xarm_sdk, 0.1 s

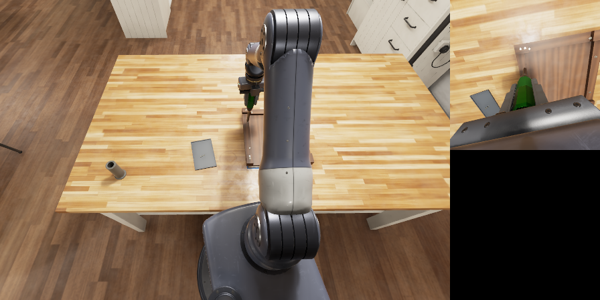R 600 -105 925, -1 0 -100, -7 -100 0, 30. Base. Camera 8 138 1581, 50 -11 -86, -22 -98 0
arm.set_servo_cartesian([600.0, -105.0, 924.8, 180.0, 0.3, -3.8])
arm.set_gripper_position(228)
base.move(0.0, 0.0, 0.0)

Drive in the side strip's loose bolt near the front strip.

arm.set_servo_cartesian([600.2, -104.6, 916.9, 180.0, 0.3, -3.7])
arm.set_gripper_position(1)
base.move(0.0, 0.1, 0.0)
